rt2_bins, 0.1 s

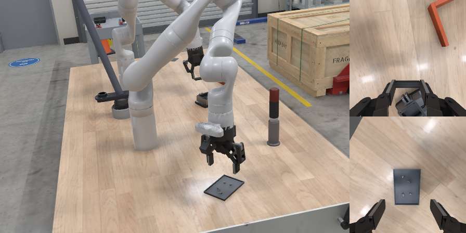R 259 -694 82, 0 0 -100, -62 78 0, 85. L 393 110 103, 12 4 -99, 98 -19 11, 49. Camera -45 -1741 753, 14 90 -41, 98 -20 -9

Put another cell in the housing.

0 128 128 128 128 128 128 0 126 112 127 126 126 147 125
